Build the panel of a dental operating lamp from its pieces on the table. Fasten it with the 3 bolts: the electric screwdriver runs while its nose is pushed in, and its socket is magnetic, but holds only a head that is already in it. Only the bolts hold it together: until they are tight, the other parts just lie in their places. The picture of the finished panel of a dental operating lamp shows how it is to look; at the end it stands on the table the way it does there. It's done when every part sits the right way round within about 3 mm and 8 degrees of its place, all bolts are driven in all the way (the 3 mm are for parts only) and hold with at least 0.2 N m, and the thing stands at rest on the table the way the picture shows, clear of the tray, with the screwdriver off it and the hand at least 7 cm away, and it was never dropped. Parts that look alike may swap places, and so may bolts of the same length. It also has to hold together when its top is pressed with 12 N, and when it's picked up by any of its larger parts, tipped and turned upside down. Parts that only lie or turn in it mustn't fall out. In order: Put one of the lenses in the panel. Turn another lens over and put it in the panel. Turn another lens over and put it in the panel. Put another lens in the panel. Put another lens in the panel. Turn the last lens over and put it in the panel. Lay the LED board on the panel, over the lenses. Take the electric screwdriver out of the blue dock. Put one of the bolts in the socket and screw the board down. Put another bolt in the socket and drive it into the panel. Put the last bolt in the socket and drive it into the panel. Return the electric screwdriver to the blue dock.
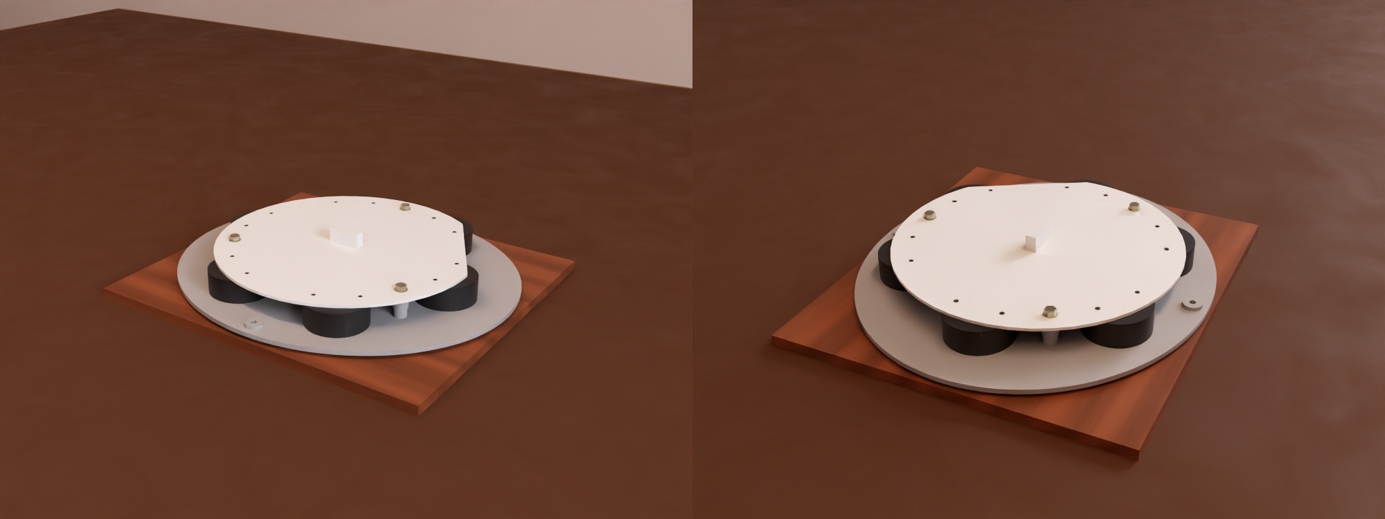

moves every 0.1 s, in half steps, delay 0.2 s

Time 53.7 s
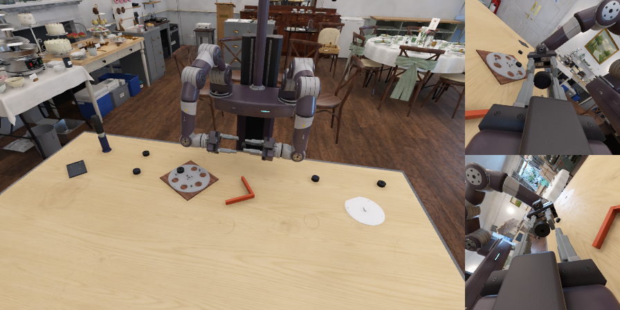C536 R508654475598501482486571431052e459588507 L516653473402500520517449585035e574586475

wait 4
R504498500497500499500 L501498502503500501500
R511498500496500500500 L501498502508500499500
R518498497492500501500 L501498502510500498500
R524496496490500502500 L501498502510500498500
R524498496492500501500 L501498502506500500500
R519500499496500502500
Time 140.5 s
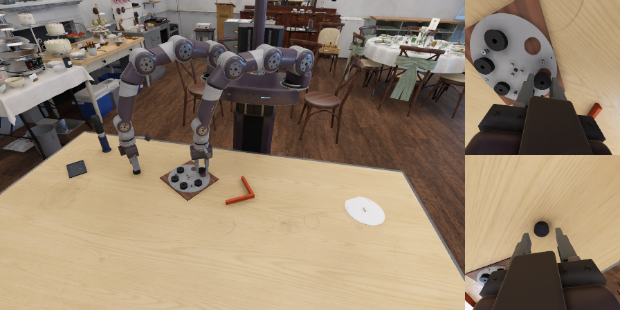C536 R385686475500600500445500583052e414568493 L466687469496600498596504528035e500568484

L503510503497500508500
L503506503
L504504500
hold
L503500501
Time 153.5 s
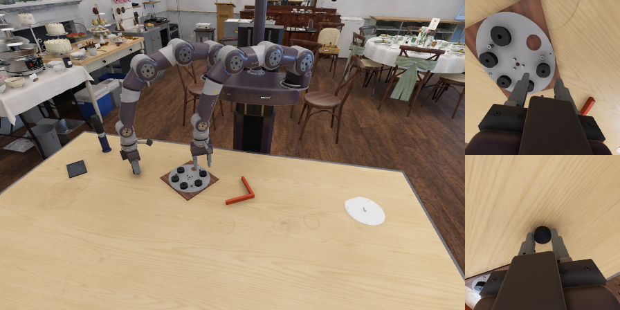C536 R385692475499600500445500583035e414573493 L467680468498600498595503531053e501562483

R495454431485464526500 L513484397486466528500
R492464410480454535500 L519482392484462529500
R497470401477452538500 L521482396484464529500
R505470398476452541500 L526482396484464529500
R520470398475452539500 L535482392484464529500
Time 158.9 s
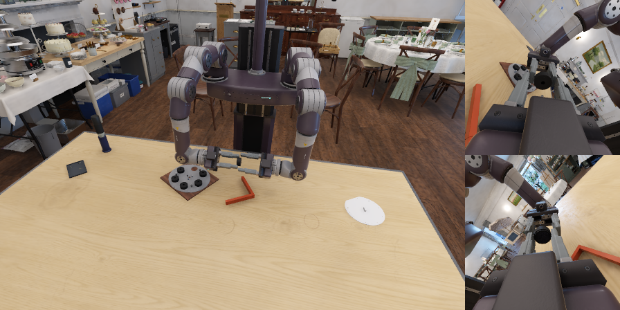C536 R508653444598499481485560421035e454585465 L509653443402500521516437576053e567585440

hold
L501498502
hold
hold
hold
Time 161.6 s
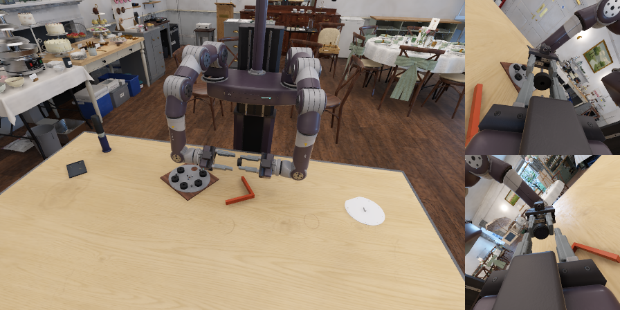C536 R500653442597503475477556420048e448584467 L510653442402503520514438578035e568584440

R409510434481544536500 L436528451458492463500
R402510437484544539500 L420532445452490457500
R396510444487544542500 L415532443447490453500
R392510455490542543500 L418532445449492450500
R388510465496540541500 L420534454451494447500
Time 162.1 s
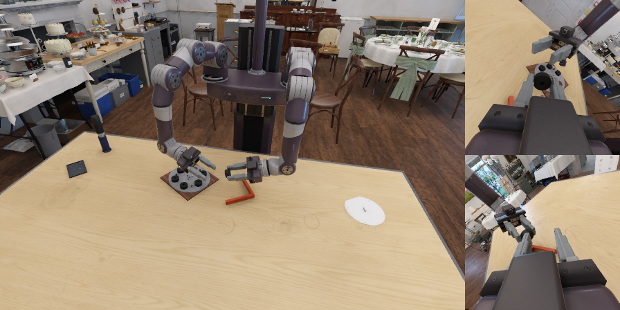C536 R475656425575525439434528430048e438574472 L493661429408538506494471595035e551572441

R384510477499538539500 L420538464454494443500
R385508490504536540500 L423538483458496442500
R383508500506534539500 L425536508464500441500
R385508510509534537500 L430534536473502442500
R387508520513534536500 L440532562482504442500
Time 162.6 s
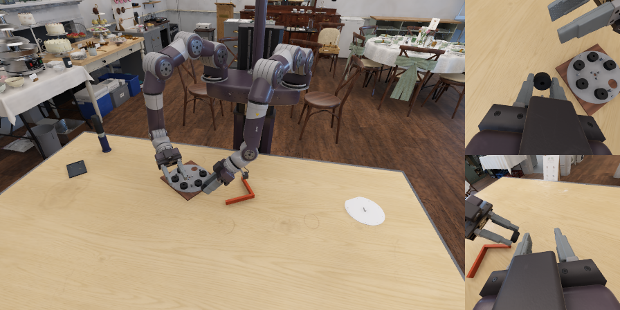C536 R444659419539545420410499456048e431566478 L471671422437575482489514598035e525564454

R403504523514528529500 L456524571491506454500
R435504521510518519500 L474514557496504471500
R461502514508512514500 L488508540500502485500
R471500512508510509500 L494506533502502488500
R471500514508510508500 L496506532502504488500
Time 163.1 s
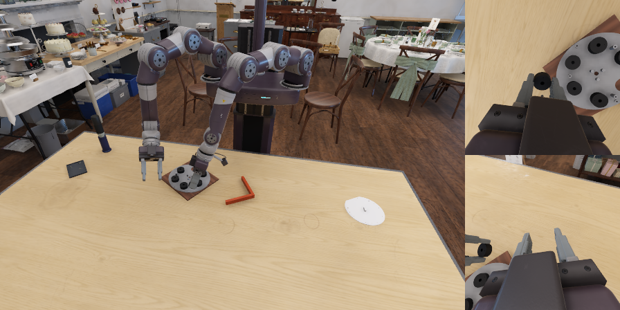C536 R423661424512557419405482473048e428561483 L461677434464590476499525597035e510565468

R469502515506510508500 L493506535502504488500
R468502518507510510500 L491506541503504488500
R449502533513514514500 L490510563508506483500
R424506556520520517500 L489514592512510477500
R412508574526526520500e477478523 L488516609515512474500
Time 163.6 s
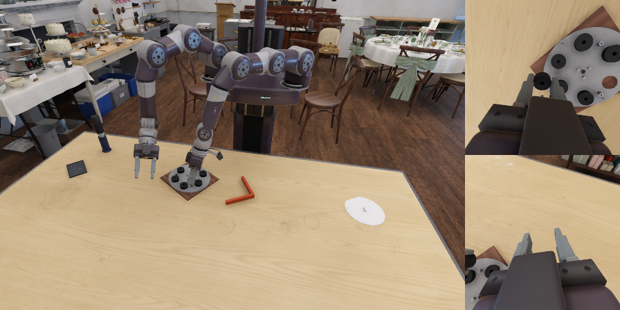C536 R412662428498564423405474482048e426558486 L458680445476595480505522597035e504566476

R415508581527526519500 L488516616515514474500
R424508587530524515500 L490516611517514478500
R429508593533526510500 L498516603516512480500
R440506599533526506500 L500510578513510486500
R451506605534524503500 L501504549509506492500
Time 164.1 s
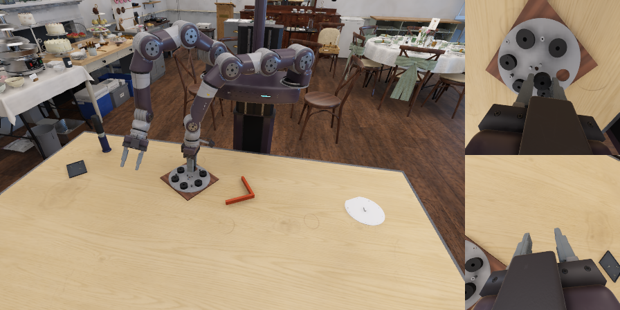C536 R390665450473578444407464495048e421552493 L454685474496600494520506598035e497571491

R464508611534522499500 L503500523
R477508614534524492500
R490508615531524487500
R504508618529524481500 L502498499500500500500
R520508615526522474500
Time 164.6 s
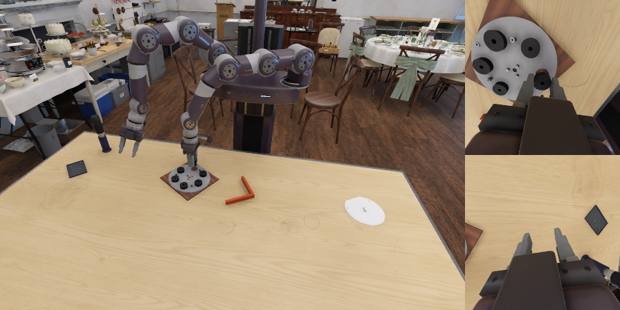C536 R380667478468591475405468504048e417548502 L454685480500600499522501597035e496573493

R534508612523522467500
R544508605518522466500
R549508595514522466500
R541506572510518472500
R529502544506512482500
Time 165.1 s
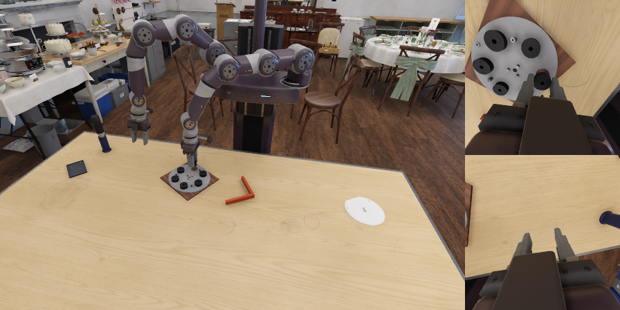C536 R388670504489599496402489517048e414546511 L454685480500600499522501597035e496573493

R516500522503504492500
R508498508503502497500
hold
hold
hold
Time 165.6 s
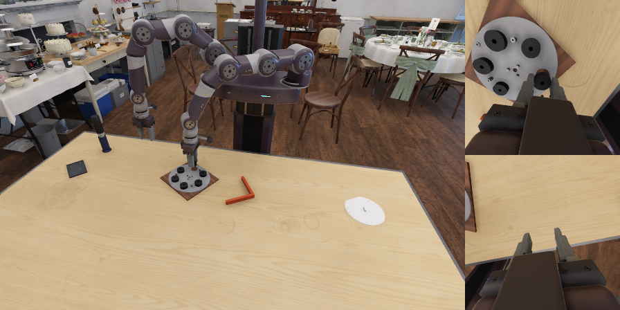C536 R393671512500600501403500524048e412546517 L454685480500600499522501597035e496573493

hold
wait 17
L503504501501502502500
L502510499502504506500
L504516500501504508500
L505520502502506510500
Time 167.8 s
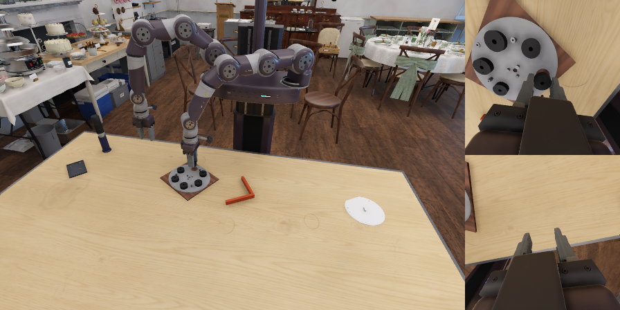C536 R392671512500600501403500525048e412546517 L454686480499600499523501597035e496573493

L505518502501506508500
L507512501500504506500
L504506500
L503504501501500502500
hold
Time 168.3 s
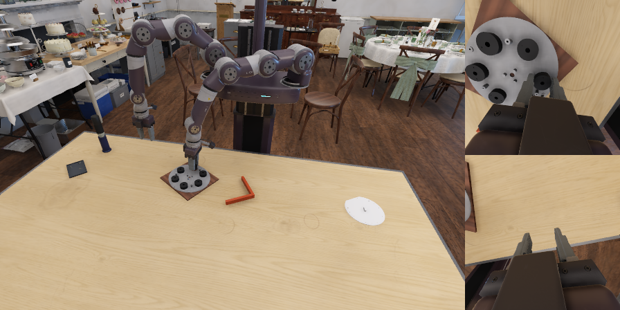C536 R392671512500600501403500525048e412546517 L455691480492600501527502596035e496575492

L503502501
L503500501
L505500502
hold
hold
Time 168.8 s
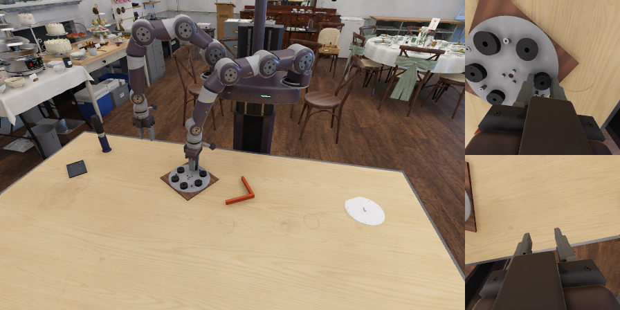C536 R392671512500600501403500525048e412546517 L455692480492600501527501596035e497576491

L505500502501500493500
L505502502503500488500
L503502501505500485500
L500502500503500488500
hold
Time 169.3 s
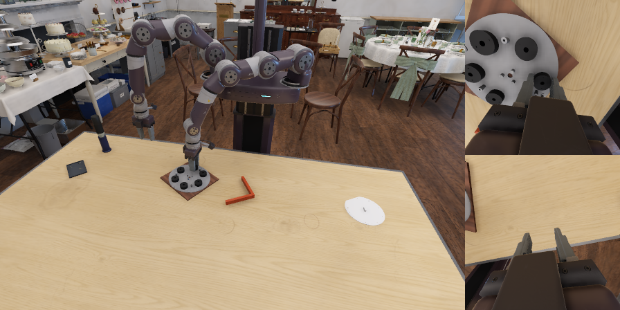C536 R392671512500600501403500525048e412546517 L455692480498600503527498596035e497578492

hold
hold
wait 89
L503500501500500500514
L503500501500500500509
hold
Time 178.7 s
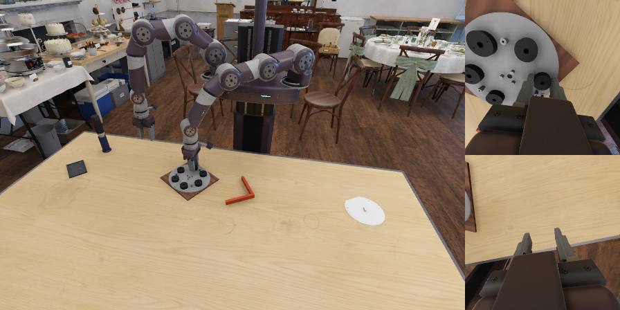C536 R392671512500600501403500525048e412546517 L455692480502600504527496596035e497582492

hold
hold
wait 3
L503492501
L502476499
L505462496500498500482
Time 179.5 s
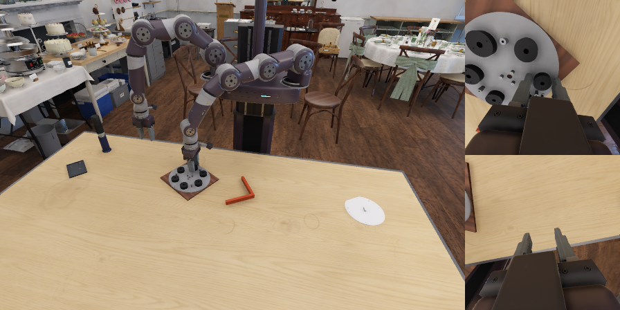C536 R392671512500600501403500525048e412546517 L455692480502600504527496596044e497582492

L510450483500496500500
L518448464500492500500
L527464436500486500500
L538486415500480500500
L546498404500478500500
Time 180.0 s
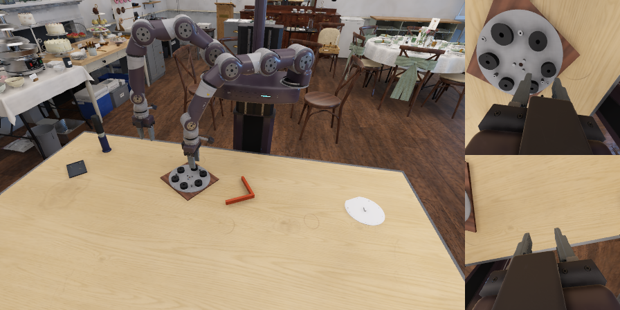C536 R392671512500600501403500525048e412546517 L458681472501600504521496598044e498569486

L553500404497478499500
L558500406497478499500
L561500409498476501500
L567502411498476501500
L570502414497476499500
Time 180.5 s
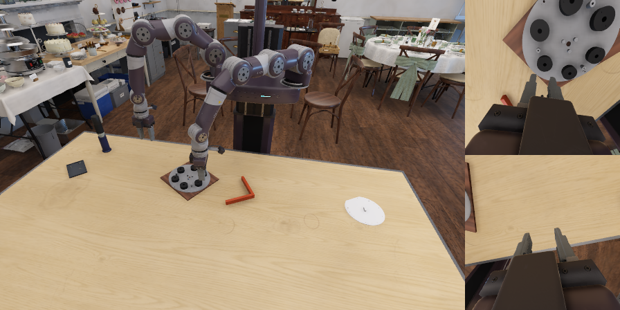C536 R392671512500600501403500525048e412546517 L472681447501600504500496600026e508570470

L573500417497478499500
L578500422497478499500
L581498425497476499500
L585498429497476499500
L589500432498478501500
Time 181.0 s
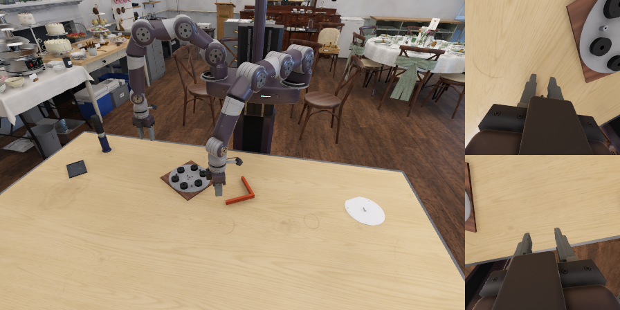C536 R392671512500600501403500525048e412546517 L490682427500600503481497598026e518570458

L595502436498478501500
L597500442497476499500
L599498445497476499500
L601500451499478498500
L603502456499478498500
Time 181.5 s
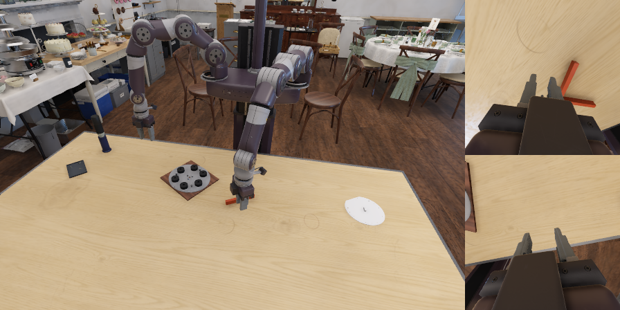C536 R392671512500600501403500525048e412546517 L517682408499600502459498591026e537570445

L606502462497478499500
L607500466497476499500
L608500472499476498500
L608500478499478498500
L610500484499478498500
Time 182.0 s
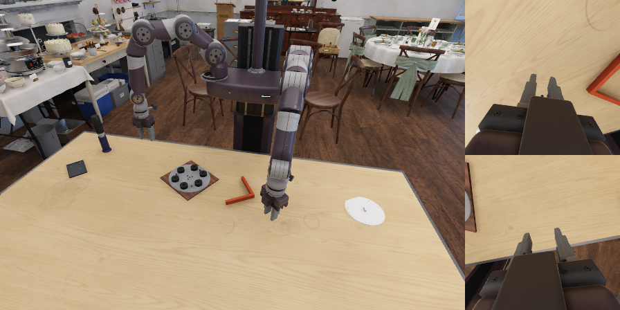C536 R392671512500600501403500525048e412546517 L545683398499600502440498580026e555571439

L613500489499476498500
L612500494499476498500
L615500499497478499500
L613500505497478499500
L611500510499476498500
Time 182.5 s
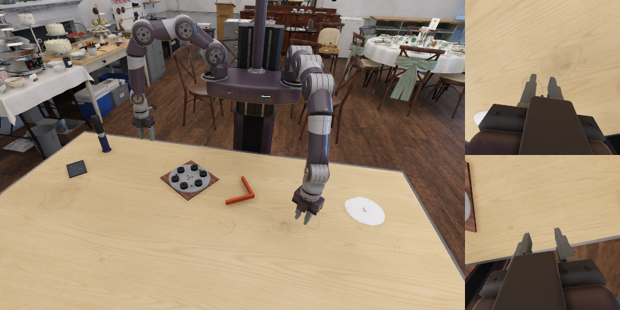C536 R392671512500600501403500525048e412546517 L574684395499600501425499566026e574571437

L610500514499476498500
L610502519499478498500
L610502523499478498500
L609502528499478498500
L608500535499476498500
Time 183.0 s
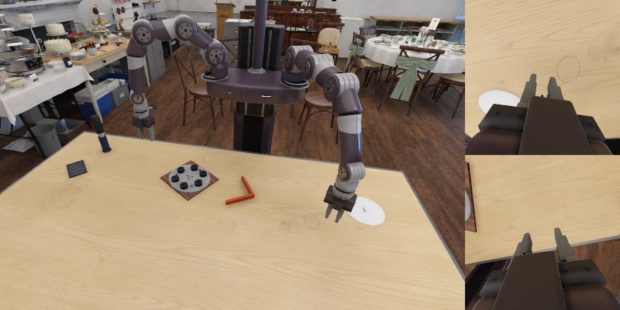C536 R393671512500600501403500525048e412546517 L604684399499600500413500549026e593572440

L604500541501476497500
L601502544501478497500
L598502548499478498500
L592500548499478498500
L580500546499480498500
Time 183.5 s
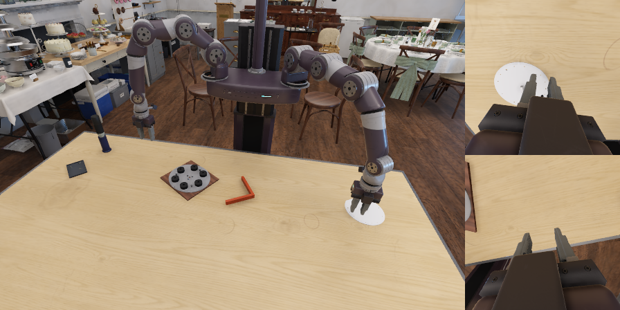C536 R393671512500600501403500525048e412546517 L628685409500600500405500531026e607572446

L556500535500486500500
L533498521502492499500
L515498509
hold
hold
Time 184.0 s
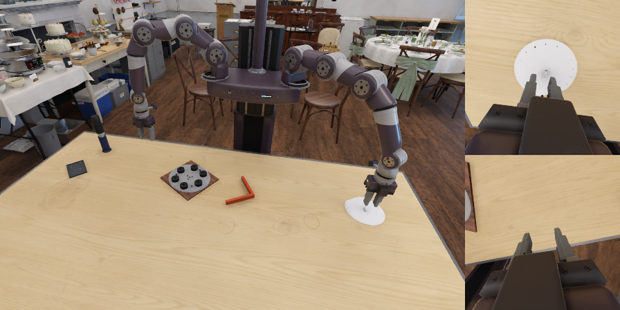C536 R393671512500600501403500525048e412546517 L644685418500600500402500518026e619573452

hold
hold
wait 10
L499500503
L494506502
L491518504497498499500
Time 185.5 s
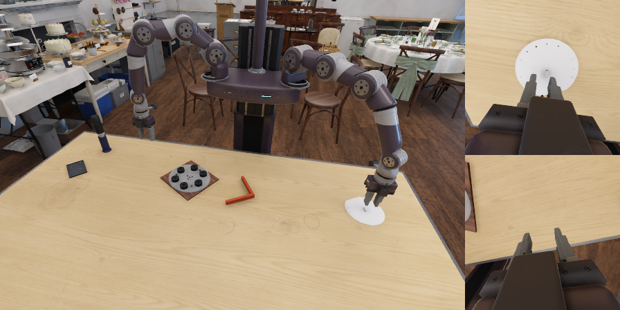C536 R393671512500600501403500525048e412546517 L644685418501600500402501518026e619573452

L488530503
L489532505
L495528504500498500500
L499520503
L499512503
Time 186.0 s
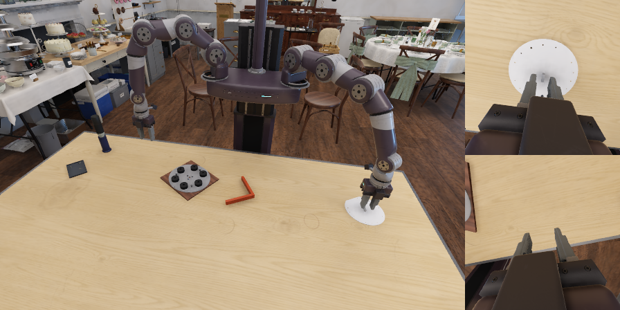C536 R393671512500600501403500525048e412546517 L642692418501600500402501517026e618579452

hold
L501502502
L500500500
L501498502500500500474
L499498503
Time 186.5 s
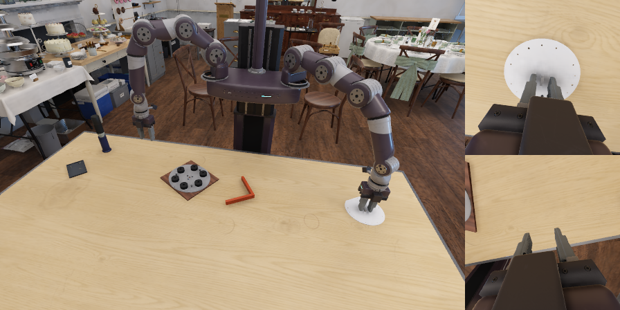C536 R393671512500600501403500525048e412546517 L642694418501600500401501517026e617581452

hold
hold
hold
hold
hold
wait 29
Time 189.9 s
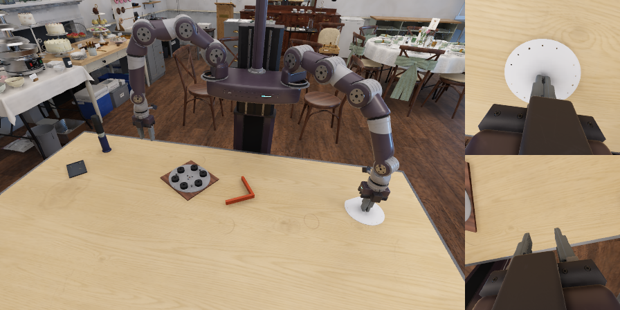C536 R393671512500600501403500525048e412546517 L642694418501600500401501517005e617581452

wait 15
R501496502 L501498502
R498488501 L501488502
R498472501 L501474502
R498446501 L501454502
R501422502 L501446502
R501406502 L501454502
R503398503 L501470502
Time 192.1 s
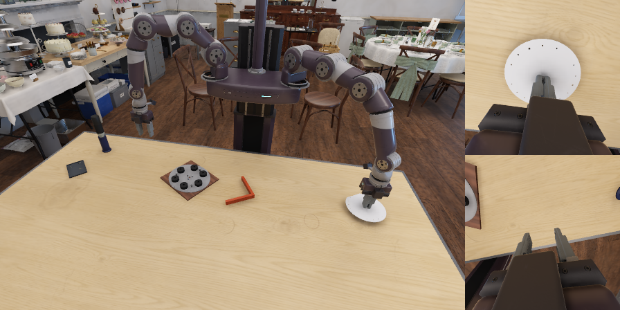C536 R392660512499600501403499525048e415537518 L642686418501600499401502517005e618572452

R501400502
R500410500
R500436500 L500498500
R501462502
R499482503
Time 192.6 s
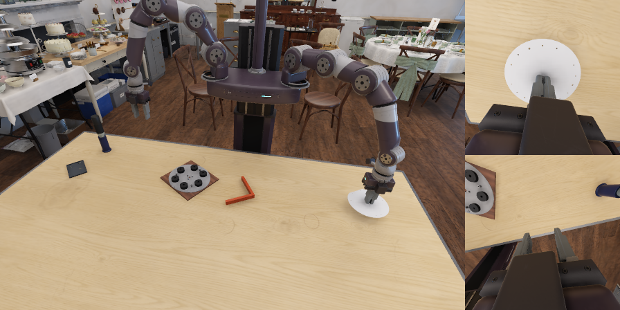C536 R393637512499600501403499525048e426519521 L642683418501600500401501517005e618569452

R499494503
hold
hold
hold
B500499500
B499495500
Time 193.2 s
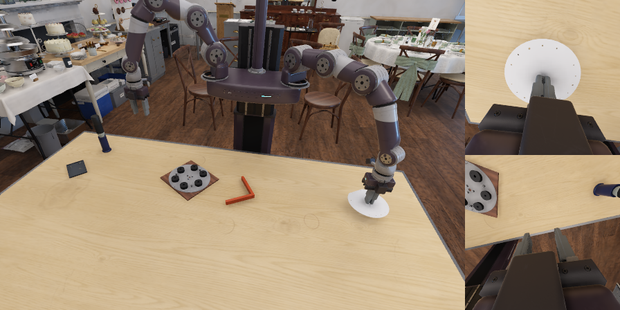C536 R393635512500600501403500525048e427517521 L642683418501600500401501517005e618569452

B498487500
B498479500
B497472500
B496465500
B495458500
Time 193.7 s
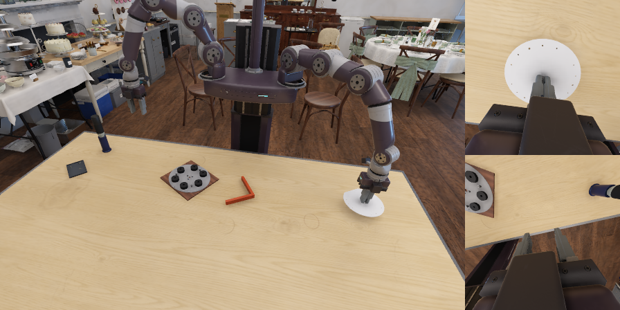C536 R387634514500600501403499525048e422518522 L636683420501600500401501517005e613569453

B494452500
B493446500
B492441500
B492437500
B492433500
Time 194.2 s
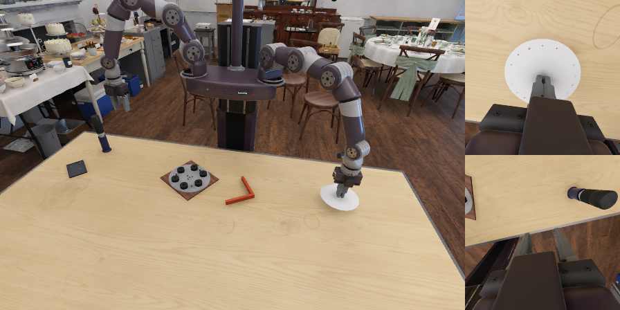C536 R360634523500600501403499525048e394518532 L609683429501600500401501517005e585569463

B491430500
B491429500
B491428500
B491427500
B491427500
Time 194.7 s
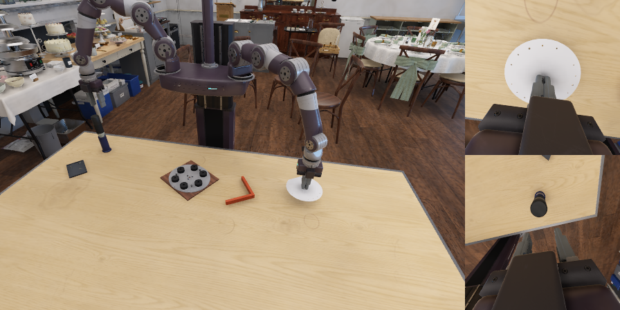C536 R328635533500600501403500525048e366517541 L577683440501600500401501517005e557569472

B491429500
B491431500
B492434500
B492438500
B493442500
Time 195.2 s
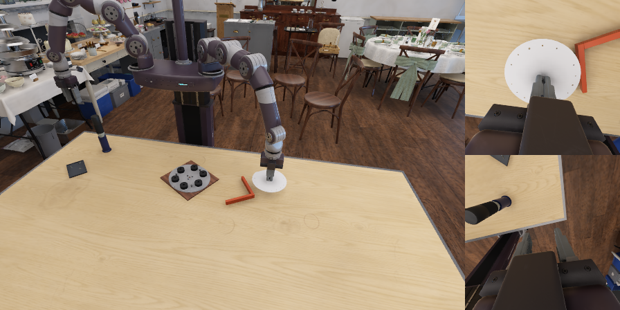C536 R289635546500600501403500525048e323517555 L538682453501600500401501517005e514569486

B494447500
B494453500
B495460500
B496467500
B497474500
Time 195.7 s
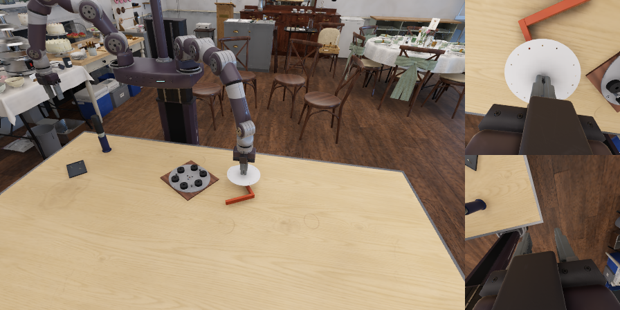C536 R264635554500600501403500525048e301517563 L514682461501600500401501517005e492569494

B497481500
B498489500
hold
hold
hold
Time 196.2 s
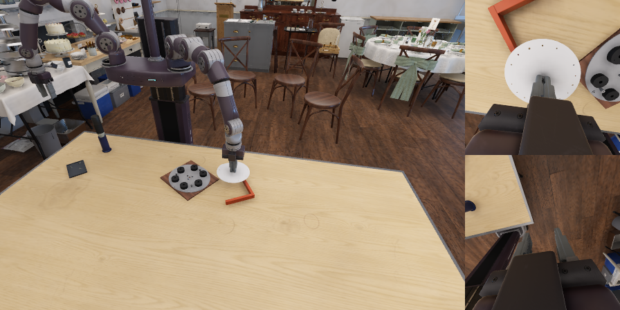C536 R254635558500600501403500525048e289517567 L503682464501600500401501517005e480569498

hold
hold
hold
hold
hold
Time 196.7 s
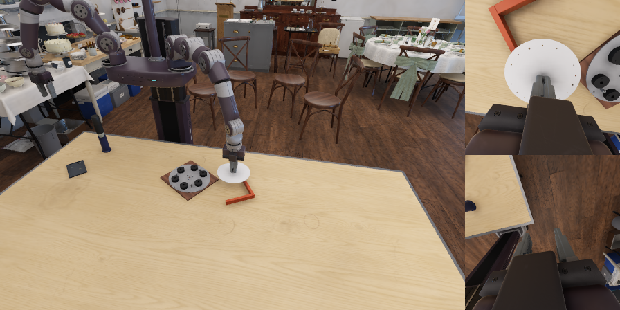C536 R255635558500600501403500525048e289517567 L504683464501600500401501517005e480569498

hold
hold
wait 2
L496498502500504500500
L490498502500510500500
L479498502500524500500
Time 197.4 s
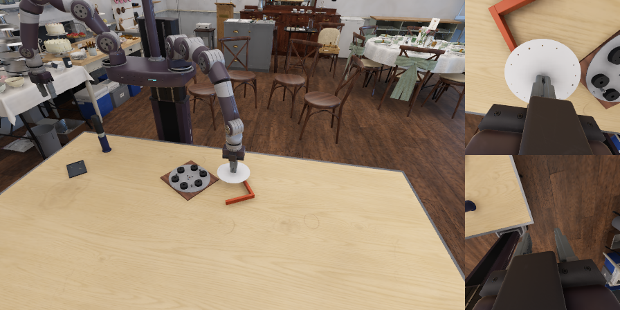C536 R255635558500600501403500525048e289517567 L504683464501600500401501517005e480569498

L466496501500542500500
L453496502500556500500
L445496504500566500500
L442498503501570502500
L444498500501570502500
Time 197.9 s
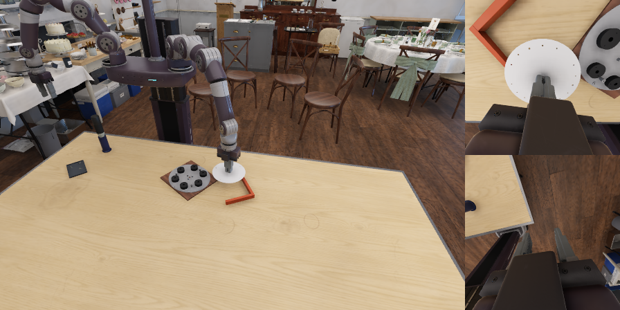C536 R255635558500600501403500525048e289517567 L497682464501600500410501544005e477566496

L442500503500568500500
L442498503498568501500
L442498503501570502500
L444496500500570500500
L442496503500570500500
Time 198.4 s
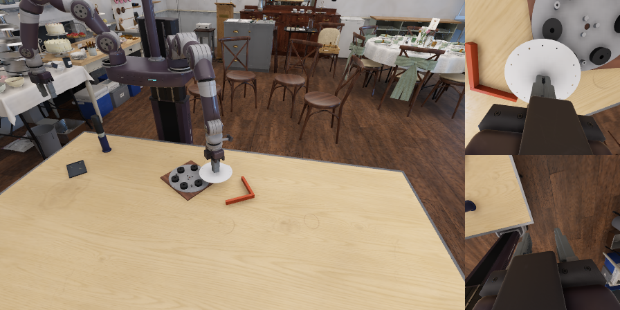C536 R255635558500600501403500525048e289517567 L481683464501600499455501589005e468562492

L444496502501570502500
L442498503501570502500
L442498501498568501500
L442498503500568500500
L446500501501566502500
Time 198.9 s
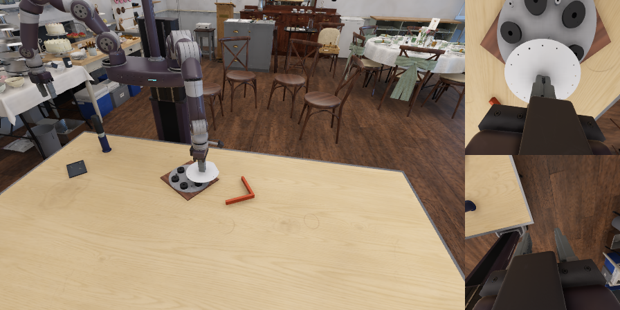C536 R255635558500600501403500525048e289517567 L464682464501600499525500597005e456560488

L453506502501556502500
L468516502498538501500
L484522503498522501500
L494518500
L500510500
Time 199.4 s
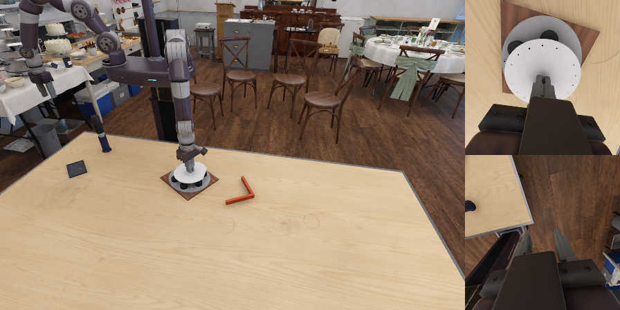C536 R255635558500600501403500525048e289517567 L453685464501600499567500574005e448562486

hold
hold
hold
hold
hold
hold
